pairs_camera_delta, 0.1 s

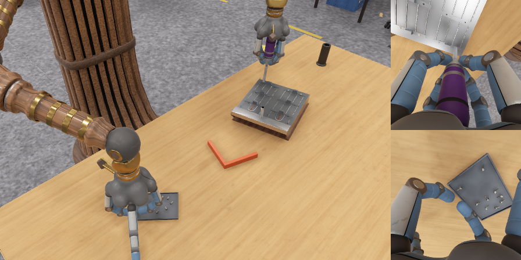R -172 242 973, -1 74 67, 99 -9 11, 13, tips 0 -16 163, 145 0 159, 0 16 162, -146 0 157. L 286 -284 1338, 0 75 66, -82 37 -43, 20, tips 0 21 177, 23 0 178, 1 -19 177, -17 1 178. Base. Camera 1630, 0 -74 -68

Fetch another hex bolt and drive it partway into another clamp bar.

R: position x=+0 y=+0 z=+0 grip=+1 thumb thumb_x=+0 thumb_y=+1 thumb_z=+0 index index_x=+2 index_y=+0 index_z=-2 middle middle_x=+0 middle_y=+0 middle_z=+0 ring ring_x=+0 ring_y=+0 ring_z=+0 | L: position x=+0 y=+1 z=+3 rotation rx=-0.1 ry=+0.1 rz=-0.1 grip=-15 thumb thumb_x=+3 thumb_y=-18 thumb_z=-10 index index_x=-36 index_y=+3 index_z=-25 middle middle_x=+4 middle_y=+23 middle_z=-15 ring ring_x=+16 ring_y=-2 ring_z=-9 | base forward=+0 left=+0 turn_left=+0.0
